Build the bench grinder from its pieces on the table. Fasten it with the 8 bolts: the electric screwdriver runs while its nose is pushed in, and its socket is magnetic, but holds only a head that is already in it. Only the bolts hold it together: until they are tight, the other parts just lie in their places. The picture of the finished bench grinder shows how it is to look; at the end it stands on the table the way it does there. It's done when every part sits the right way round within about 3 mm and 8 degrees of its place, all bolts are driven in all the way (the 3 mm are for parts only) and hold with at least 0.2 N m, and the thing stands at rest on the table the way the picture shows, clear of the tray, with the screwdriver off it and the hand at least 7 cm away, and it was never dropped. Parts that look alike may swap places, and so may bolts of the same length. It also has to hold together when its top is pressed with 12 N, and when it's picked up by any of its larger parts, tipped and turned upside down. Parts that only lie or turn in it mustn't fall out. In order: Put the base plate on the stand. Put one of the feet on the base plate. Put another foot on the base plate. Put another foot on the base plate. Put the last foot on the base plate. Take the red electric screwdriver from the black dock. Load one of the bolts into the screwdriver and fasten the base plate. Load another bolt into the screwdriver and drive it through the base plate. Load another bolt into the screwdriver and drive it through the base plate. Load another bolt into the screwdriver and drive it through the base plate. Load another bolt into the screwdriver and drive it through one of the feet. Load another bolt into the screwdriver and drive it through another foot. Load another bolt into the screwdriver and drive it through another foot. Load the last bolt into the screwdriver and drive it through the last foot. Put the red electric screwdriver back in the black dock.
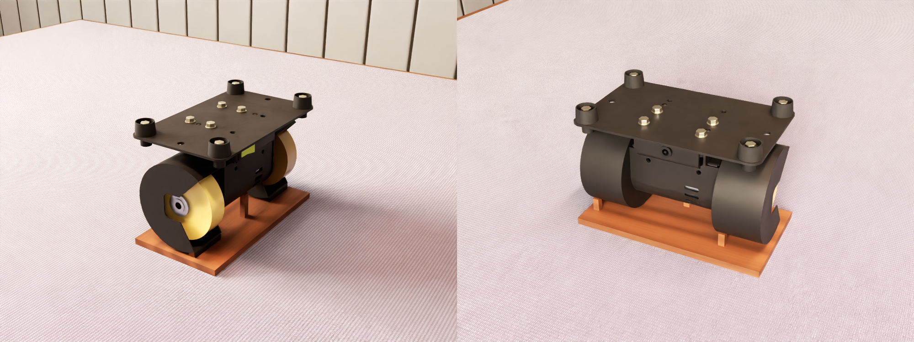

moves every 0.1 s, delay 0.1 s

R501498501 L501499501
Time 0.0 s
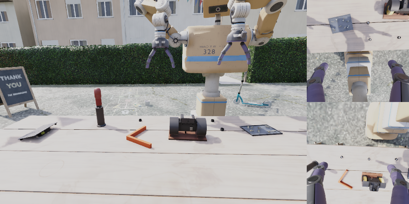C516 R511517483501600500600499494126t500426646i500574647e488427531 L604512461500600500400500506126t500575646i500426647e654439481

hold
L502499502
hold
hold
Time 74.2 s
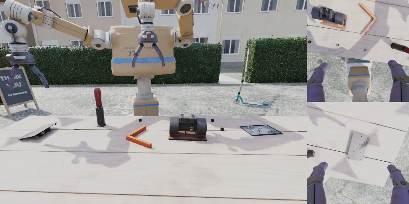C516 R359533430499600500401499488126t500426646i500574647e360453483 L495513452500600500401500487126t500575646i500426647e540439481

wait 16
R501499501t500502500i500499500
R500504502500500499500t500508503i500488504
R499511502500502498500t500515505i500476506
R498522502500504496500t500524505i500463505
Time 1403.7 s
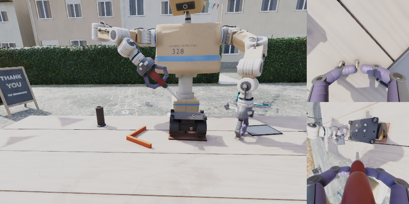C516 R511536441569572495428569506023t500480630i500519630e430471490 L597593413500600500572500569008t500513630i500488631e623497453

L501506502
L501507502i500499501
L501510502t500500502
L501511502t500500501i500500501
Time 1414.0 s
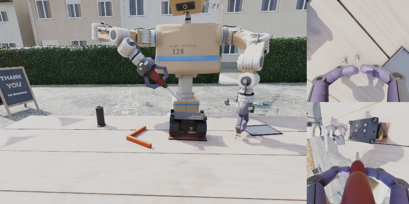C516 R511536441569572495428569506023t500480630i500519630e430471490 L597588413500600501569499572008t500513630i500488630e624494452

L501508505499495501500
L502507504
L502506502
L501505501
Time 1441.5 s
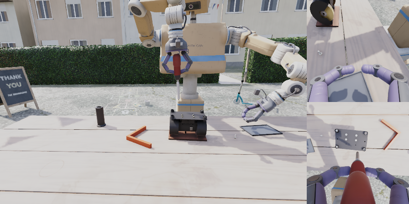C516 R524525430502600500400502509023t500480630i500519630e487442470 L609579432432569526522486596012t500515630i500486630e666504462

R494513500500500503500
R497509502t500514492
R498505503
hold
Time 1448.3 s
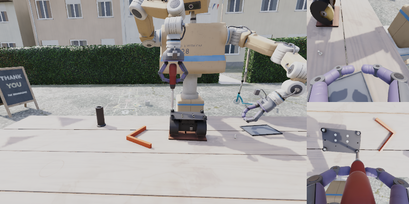C516 R521533429498600501400498508023t500480630i500519630e487446468 L609579432432569526522486596012t500515630i500486630e666504463

R499500502
R499501502
hold
hold
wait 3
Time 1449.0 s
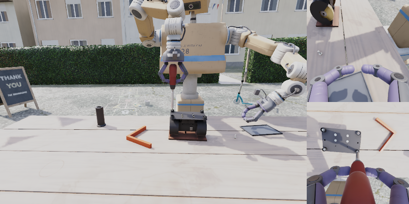C516 R521534429498600501400498508023t500480630i500519630e487446468 L609579432432569526522486596012t500515630i500486630e666504462

hold
hold
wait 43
R499498501
R499496501
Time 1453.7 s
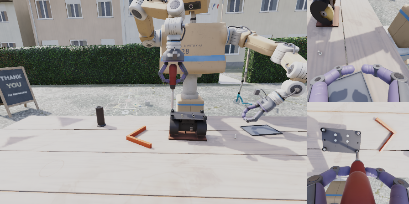C516 R521534429498600501400498508023t500480630i500519630e487446468 L609579432432569526522486596012t500515630i500486630e666504462

hold
R500497501
hold
R499499502
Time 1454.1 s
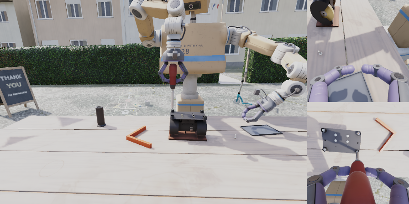C516 R522533429498600501400498508023t500480630i500519630e488446468 L609579432432569526522486596012t500515630i500486630e666504463

R499500502
R499500502
R499500502
R500500502
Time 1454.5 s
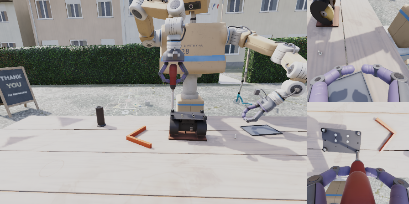C516 R522534429498600501400498508023t500480630i500519630e487446468 L609579432432569526522486596012t500515630i500486630e666504463

hold
hold
hold
hold
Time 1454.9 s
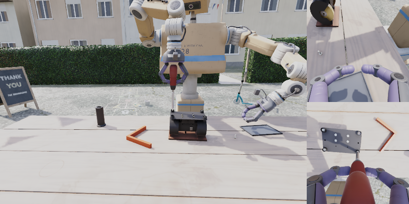C516 R522534429498600501400498508023t500480630i500519630e488446468 L609579432432569526522486596012t500515630i500486630e666504463

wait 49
R499499502
R499500502
R499500502
R499500501
R498500501
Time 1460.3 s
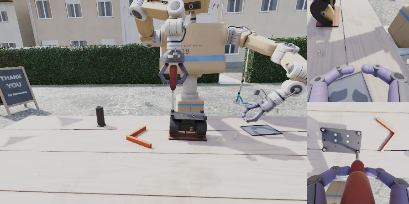C516 R522535429498600501400498508023t500480630i500519630e488447468 L609579432432569526522486596012t500515630i500486630e666504463

R498500502
R499500502
R499500502
R499500502
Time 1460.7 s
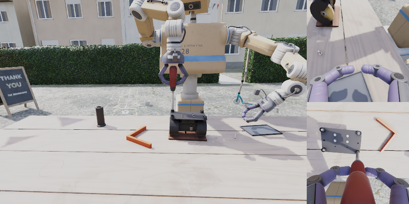C516 R522536429498600501400498508023t500480630i500519630e487447468 L609579432432569526522486596012t500515630i500486630e666504463

hold
hold
hold
hold
hold
Rt500514492
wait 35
Ri500478488
hold
hold
hold
hold
R499499502
R499497502
R499496501
R500496502
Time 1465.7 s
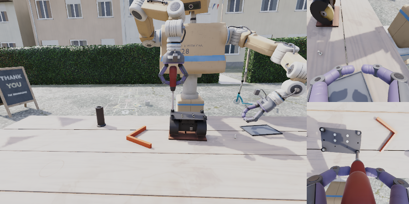C516 R522535429498600501400498508023t500480630i500519630e487447468 L609579432432569526522486596012t500515630i500486630e666504462

R500497503
R500498503
R500499502i500478487
R499500502
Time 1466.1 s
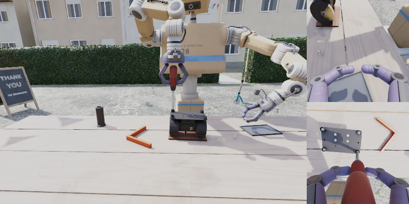C516 R522535430498600501400498509023t500480630i500519630e487447468 L609579432432569526522486596012t500515630i500486630e666504463

hold
R499499501
R499499501
hold
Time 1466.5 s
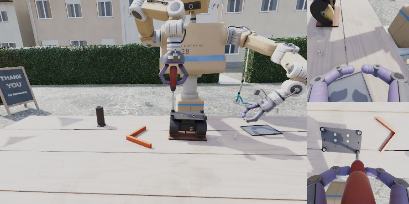C516 R522536429498600501400498508023t500480630i500519630e487447468 L609579432432569526522486596012t500515630i500486630e666504463

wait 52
R499498502
R499496502
R499495502
R498496501
R498499501
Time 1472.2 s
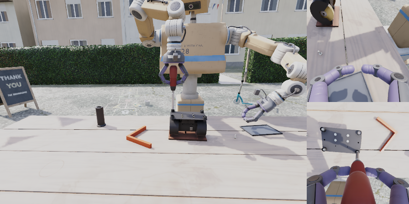C516 R522535430498600501400498508023t500480630i500519630e487447468 L609579432432569526522486596012t500515630i500486630e666504463

hold
R499500501
R499500501
R499500502
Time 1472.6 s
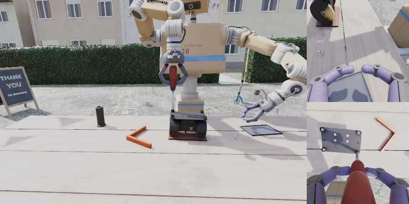C516 R522536429498600501400498508023t500480630i500519630e487447468 L609579432432569526522486596012t500515630i500486630e666504463

R499500502
hold
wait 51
R498498501
R498496501
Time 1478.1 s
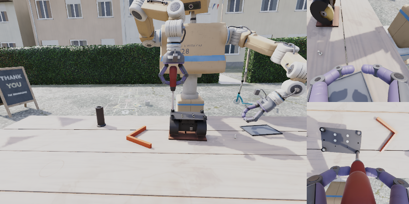C516 R522536429498600501400498508023t500480630i500519630e487447468 L609579432432569526522486596012t500515630i500486630e666504462

R499495501
hold
R499498501
R499500501
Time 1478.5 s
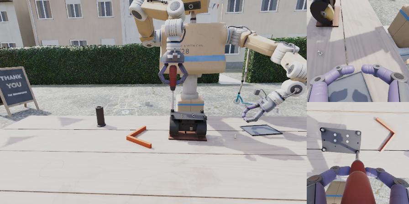C516 R522535429498600501400498508023t500480630i500519630e487447468 L609579432432569526522486596012t500515630i500486630e666504463

hold
R499500501
hold
R500499502
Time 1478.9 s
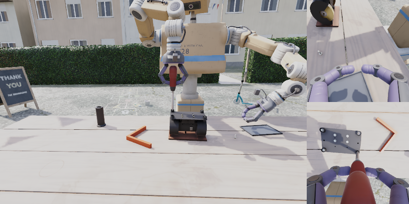C516 R522536429498600501400498508023t500480630i500519630e487447468 L609579432432569526522486596012t500515630i500486630e666504463

R500499502
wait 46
R499499502
R499500502
R498501501
hold
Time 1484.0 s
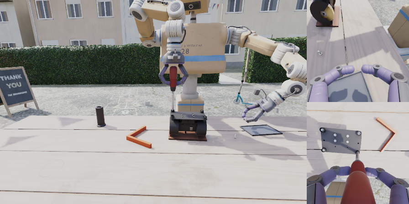C516 R522536429498600501400498508023t500480630i500519630e488448467 L609579433432569526522486596012t500515630i500486630e666504462

hold
R499501502
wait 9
R498501502
R498502502
R499502502
R499502502
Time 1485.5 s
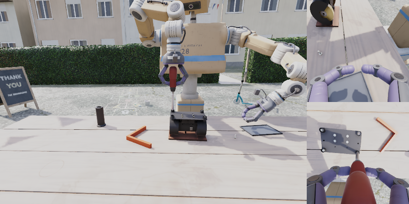C516 R522536429499600501400498508023t500480630i500519630e487448467 L609579433432569526522486596012t500515630i500486630e666504462

R499502502
R499503501
R499505501
R498505502
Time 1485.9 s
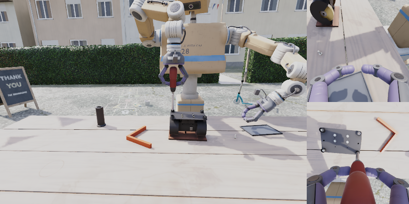C516 R522537429499600501400498508023t500480630i500519629e488448467 L609579433432569526522486596012t500515630i500486630e666504462

R498505502
R499506502
R499507503t500514493
R499508502i500479489
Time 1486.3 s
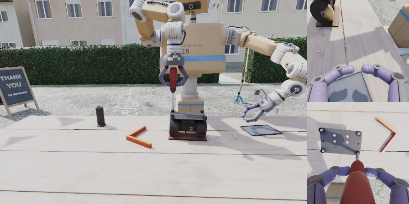C516 R522538429499600500400499508024t500479629i500519629e487449467 L609579433432569526522486596012t500515630i500486630e666504462

R499508502
R498508502i500479490
R498508502
hold
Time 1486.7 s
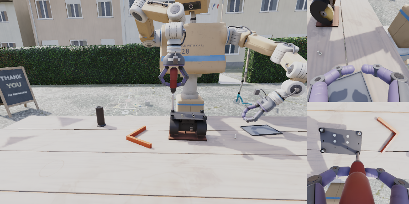C516 R522538429499600500400499508024t500479629i500519628e488449467 L609579433432569526522486596012t500515630i500486630e665504462

hold
R498508503
hold
R499508502
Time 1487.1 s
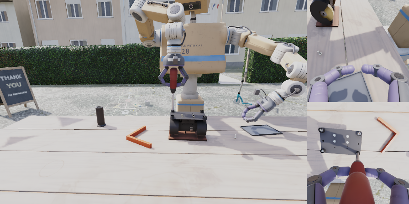C516 R522538429499600500400499508024t500479629i500519628e487449467 L609579433432569526522486596012t500515630i500486630e665504462

hold
R499508502
hold
hold
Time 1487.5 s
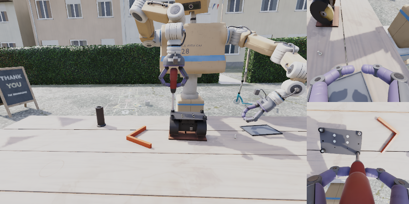C516 R522539429499600500400499509024t500479629i500519628e488449467 L609579433432569526522486596012t500515630i500486630e665504462

R498508502
hold
R498508502
hold
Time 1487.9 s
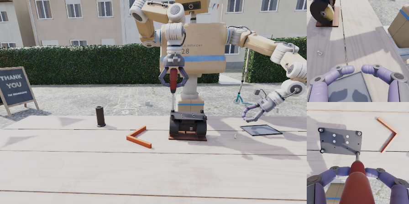C516 R522539429499600500400499509024t500479628i500519628e488450467 L609579433432569526522486596012t500515630i500486630e665504462

hold
hold
hold
hold
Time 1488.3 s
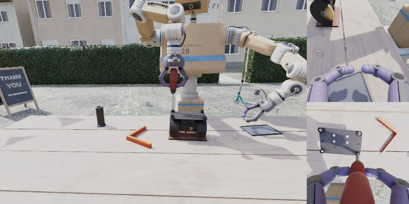C516 R522539429499600500400499508024t500479629i500519628e488450467 L609579433432569526522486596012t500515630i500486630e665504462

hold
hold
hold
hold
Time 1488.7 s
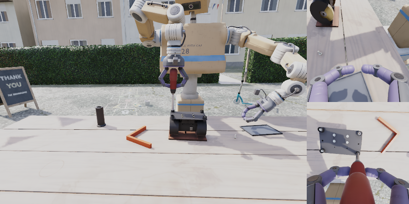C516 R522539429499600500400499508024t500479629i500520628e487450467 L609579433432569526522486596012t500515630i500486630e665504462

hold
hold
hold
hold
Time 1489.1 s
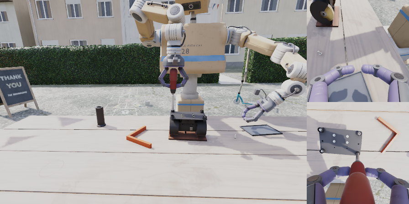C516 R522539429499600500400499508024t500479629i500520628e488450467 L609579433432569526522486596012t500515630i500486630e665504462

hold
hold
hold
hold
